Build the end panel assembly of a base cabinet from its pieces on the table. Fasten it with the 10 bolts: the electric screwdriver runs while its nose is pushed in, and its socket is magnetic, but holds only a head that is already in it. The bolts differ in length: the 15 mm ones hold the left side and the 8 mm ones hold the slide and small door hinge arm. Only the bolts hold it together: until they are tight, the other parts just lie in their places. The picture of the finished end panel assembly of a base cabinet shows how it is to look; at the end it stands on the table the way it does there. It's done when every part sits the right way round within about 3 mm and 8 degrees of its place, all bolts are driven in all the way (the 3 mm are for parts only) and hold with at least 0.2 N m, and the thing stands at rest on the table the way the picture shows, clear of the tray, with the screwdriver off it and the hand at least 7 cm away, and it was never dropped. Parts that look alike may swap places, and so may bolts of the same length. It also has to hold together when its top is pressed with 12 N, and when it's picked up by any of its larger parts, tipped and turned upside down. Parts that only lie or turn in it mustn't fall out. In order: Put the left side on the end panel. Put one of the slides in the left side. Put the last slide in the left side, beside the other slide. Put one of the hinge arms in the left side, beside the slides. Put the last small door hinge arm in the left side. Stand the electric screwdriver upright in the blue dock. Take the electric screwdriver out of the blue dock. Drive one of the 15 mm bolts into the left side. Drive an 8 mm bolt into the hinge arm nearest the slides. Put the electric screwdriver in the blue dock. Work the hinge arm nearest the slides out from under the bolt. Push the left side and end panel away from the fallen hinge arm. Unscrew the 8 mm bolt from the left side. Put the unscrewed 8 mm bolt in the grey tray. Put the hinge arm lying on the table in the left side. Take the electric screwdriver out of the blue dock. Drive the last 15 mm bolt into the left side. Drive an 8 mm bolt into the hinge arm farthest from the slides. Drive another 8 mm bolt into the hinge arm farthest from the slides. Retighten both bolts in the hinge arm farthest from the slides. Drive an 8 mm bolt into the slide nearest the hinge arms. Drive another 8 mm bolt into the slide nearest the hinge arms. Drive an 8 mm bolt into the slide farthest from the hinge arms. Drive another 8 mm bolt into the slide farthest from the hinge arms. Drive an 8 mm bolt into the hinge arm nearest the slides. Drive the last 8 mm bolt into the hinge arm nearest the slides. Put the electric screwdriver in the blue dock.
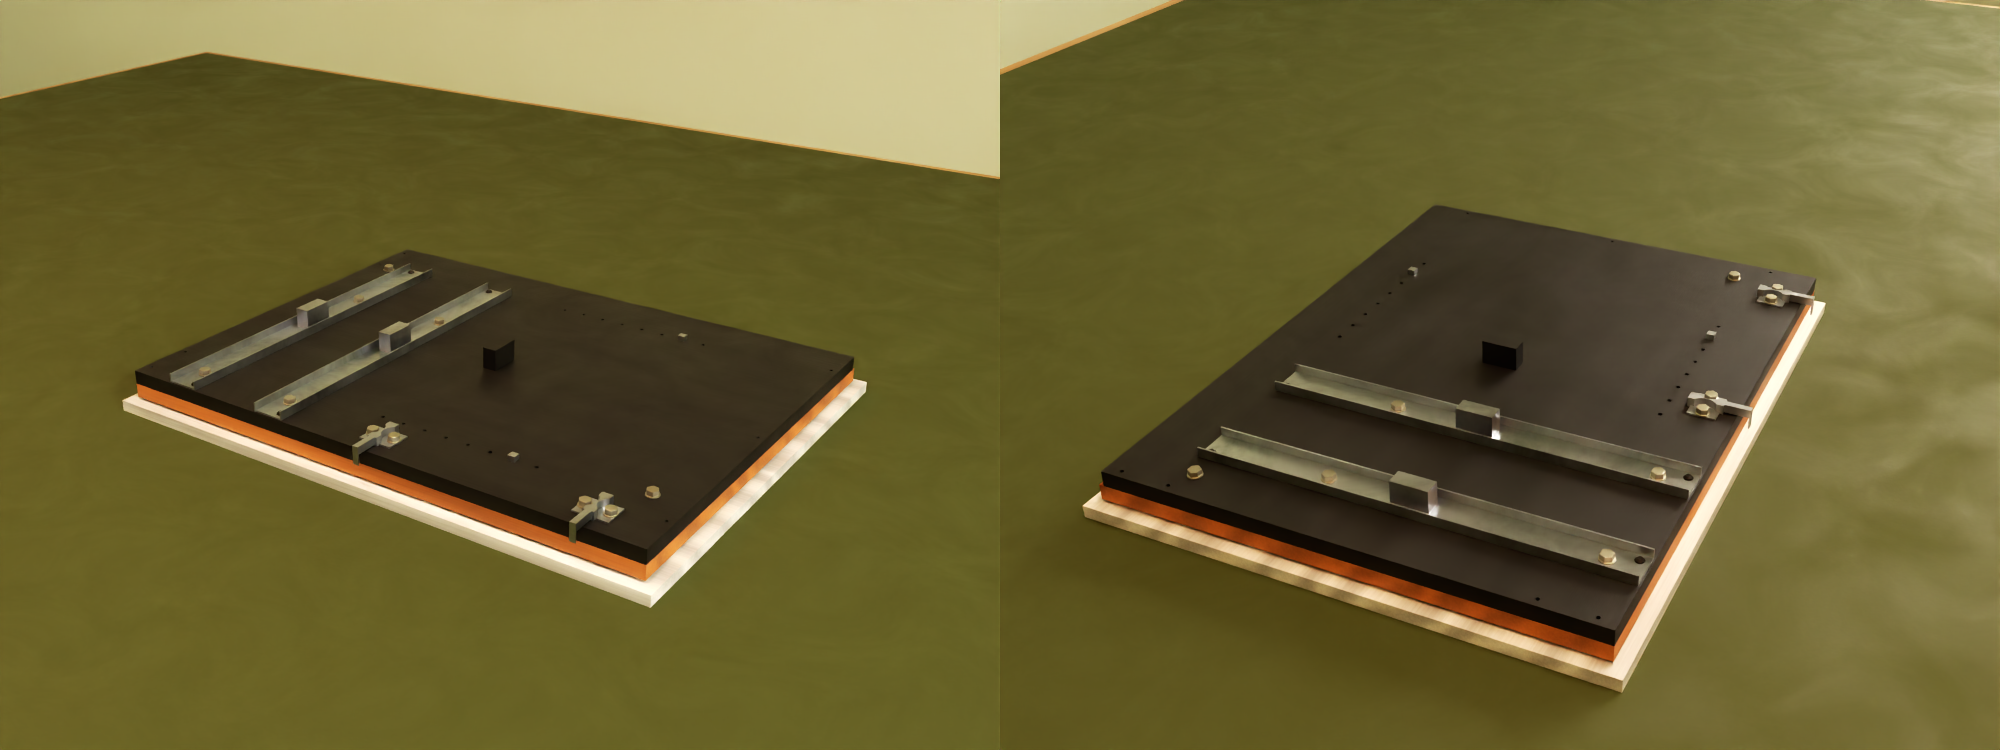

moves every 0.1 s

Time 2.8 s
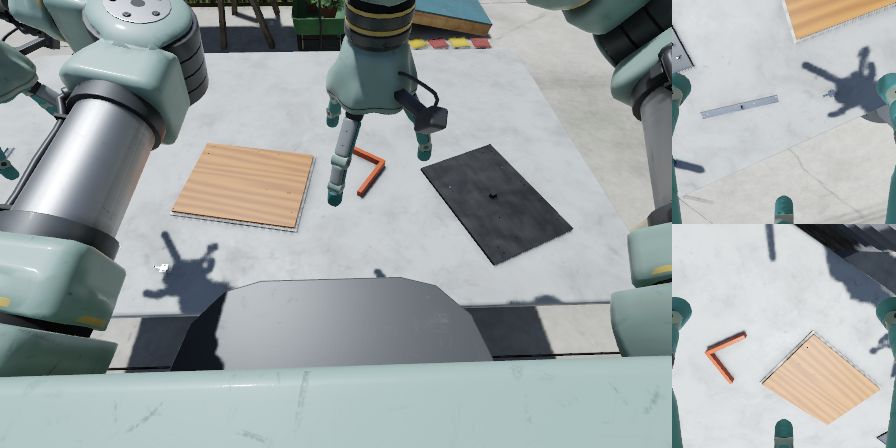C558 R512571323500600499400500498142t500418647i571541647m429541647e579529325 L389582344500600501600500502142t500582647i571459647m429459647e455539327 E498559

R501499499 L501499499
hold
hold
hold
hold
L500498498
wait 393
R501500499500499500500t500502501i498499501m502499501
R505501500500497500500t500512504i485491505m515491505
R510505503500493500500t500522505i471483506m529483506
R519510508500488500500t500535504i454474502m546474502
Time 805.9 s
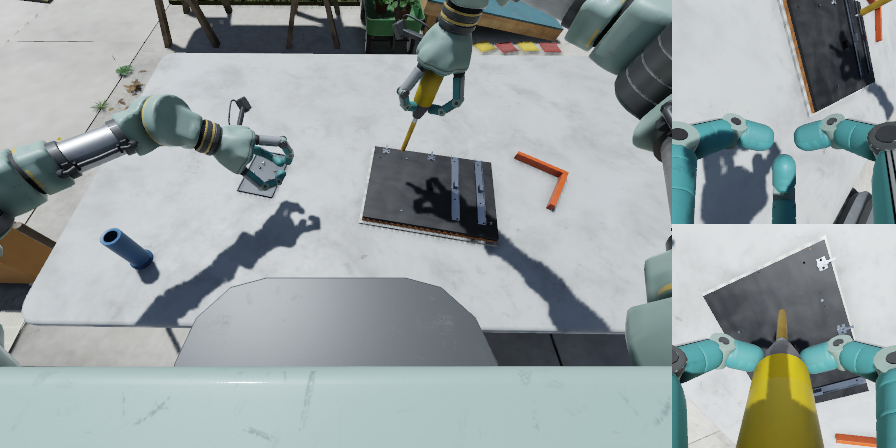C560 R546598377489599497589511544028t500476632i518511632m483511632e591543319 L473621359574565516563424516019t500517633i515491632m485491633e383574298 E500559

R556519531503490491500 L494505516464464507500t500503500i503498500m497498500
R548520526503491492500 L494505515465463507500m498499500e517482521
R539521521503493494500i473482473e486515506 L494505515466462507500t500503500i502499500m497498500
R528521513502495496500 L494505515468460507500m498499500e519484521
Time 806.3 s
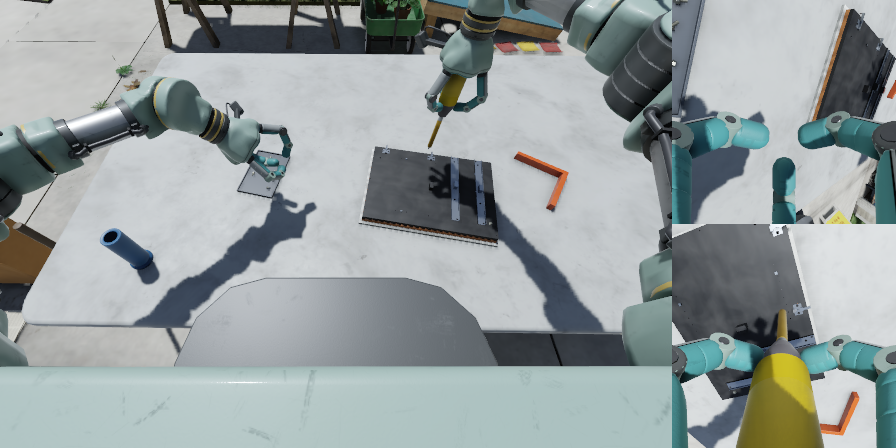C560 R562605386498600498585503553028t500476632i518511632m483511632e588545320 L471623364563576515553444564025t500520633i518490632m482490633e387569303 E500559

R518519507501497497500t501520487 L494505515469459507500t500503500i502499500m497499500
R510513502t501520487i474482474 L494504515471458508500i502499500m498499500
R504508500t501520487 L494505515473458508500t500503500i503498500m497498500
Rt501520486 L493506514474457508500
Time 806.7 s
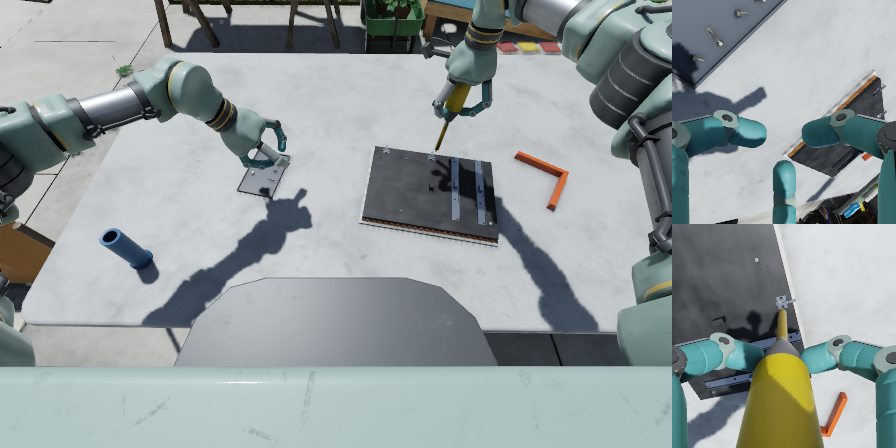C560 R567610389500600499584501555028t500476632i518511632m483511632e587548321 L469625368551585513522473594030t500523633i520488633m479488633e392565308 E500559

Rt501520486i473482473 L493506514476456508500t500503500i503498500m497498500
L493505514478454508500
L494506514479454508500t500503500i503498500m498499500
Rt501520487 L494505514481453509500i502499500
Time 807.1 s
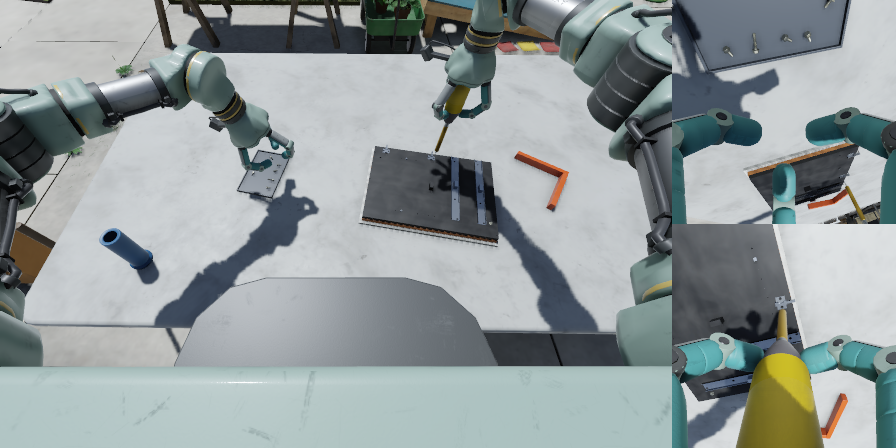C560 R567611389500600499584500555028t500476632i518511632m483511632e587548321 L467628373537592512477497597037t500526633i523487633m477487633e398562313 E500559

Rt501520487 L494505515482452509500t500504500i503499500m498499500
Rt501520487 L494506515484452509500i502499500m498499500
L494506515486452509500t500502500
L494508513488454509500
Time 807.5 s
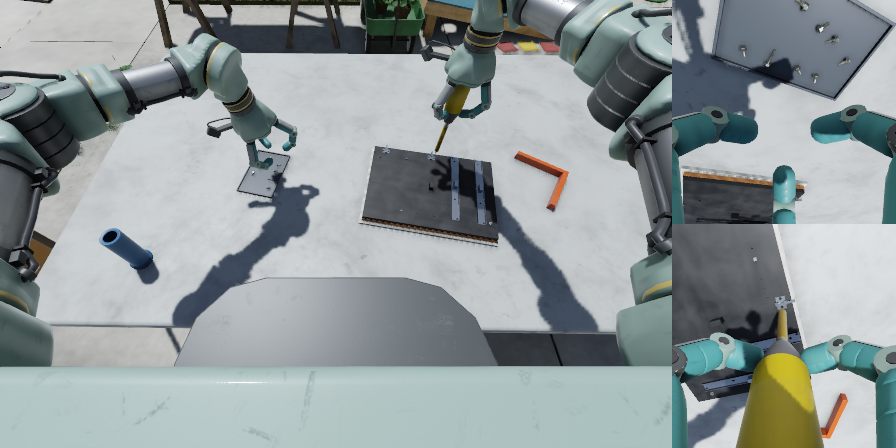C560 R567611389500600499584500555028t500476632i518511632m483511632e587548321 L464630378523597509433509574043t500530633i525485633m475485633e407561318 E500559

L495511512490457509500
L496517509493463508500
L496522507495470507500
Rm522487482 L497526504497479505500
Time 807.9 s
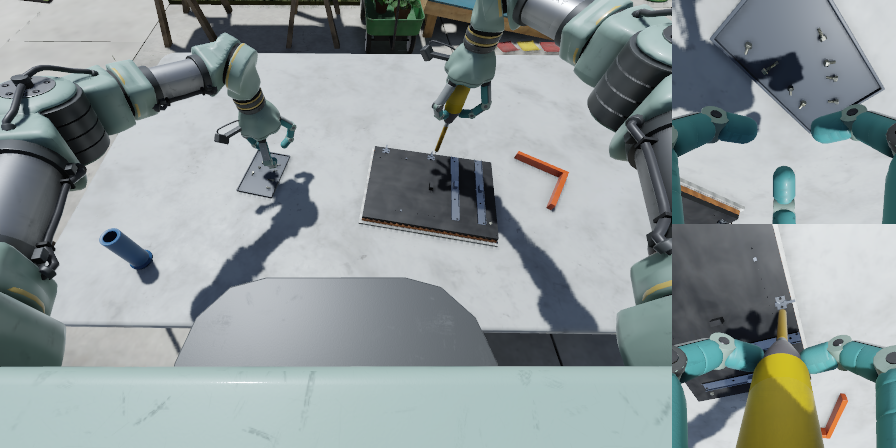C560 R567611389500600499584500555028t500476632i518511632m483511632e587548321 L463635381511599507409507540043t500530633i526485633m474485633e415562321 E500559

L498525502498487503500
L498521501
L499516500
hold
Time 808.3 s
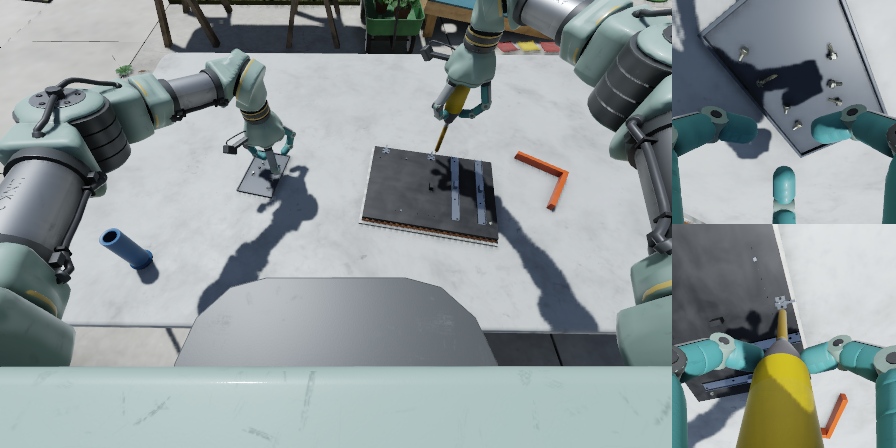C559 R565612389500600499583500556028t500476632i518511632m483511632e587549321 L461643382508600506404506528043t500530633i526485633m474485633e418567321 E500559

hold
hold
L500499498
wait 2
R499498498
hold
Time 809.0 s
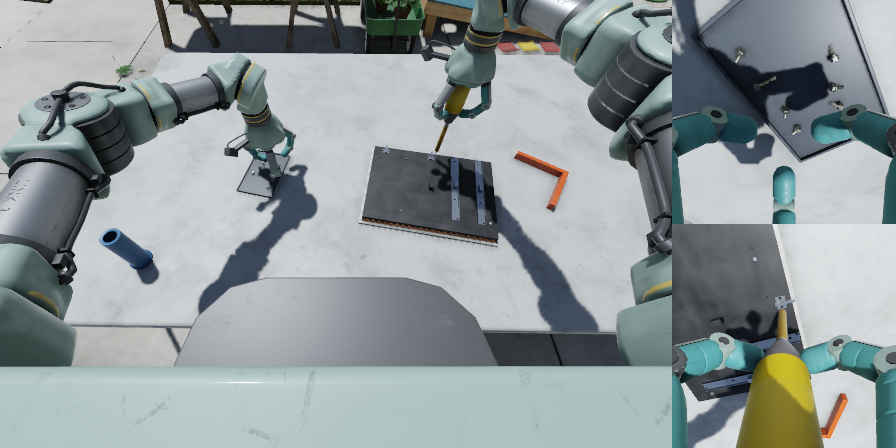C559 R565612389500600499583500556028t500476632i518511632m483511632e587549321 L461644382507600506404505528043t500530633i526485633m474485633e418567321 E500559

Ri474482474
hold
Rt501520486i474482473
hold
Rt501520486
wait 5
Rt501520487
Rt501520487
Rt501520486
Rt501520486
Rt501520486
hold
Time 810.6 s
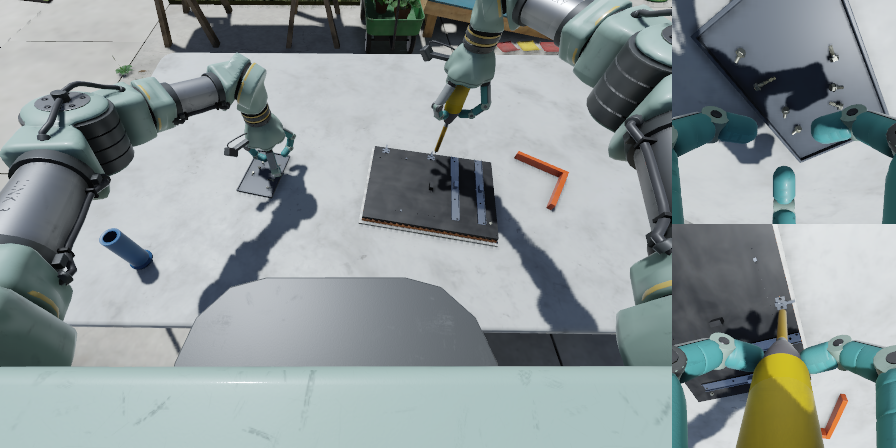C559 R565612389500600499583500556028t500476632i518511632m483511632e586549322 L461644382507600506404505528043t500530633i526485633m474485633e418567320 E500559

hold
hold
hold
hold
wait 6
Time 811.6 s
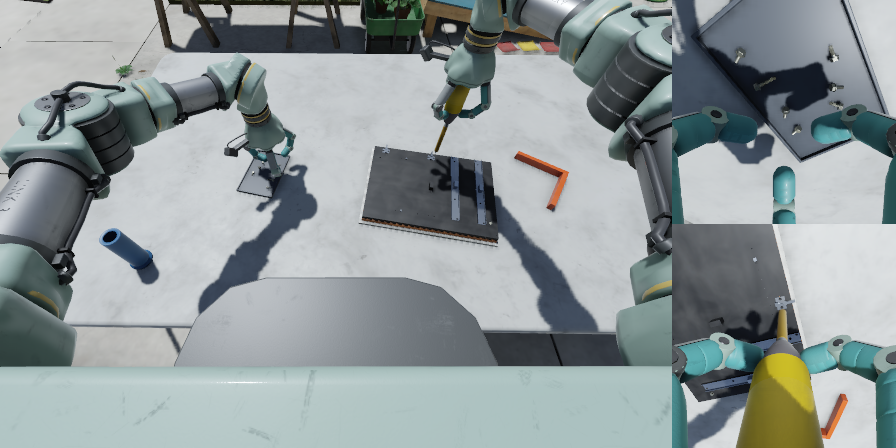C559 R565612389500600499583500556028t500476632i518511632m483511632e586549322 L461644382507600506404505528043t500530633i526485633m474485633e418567320 E500559

hold
hold
hold
hold
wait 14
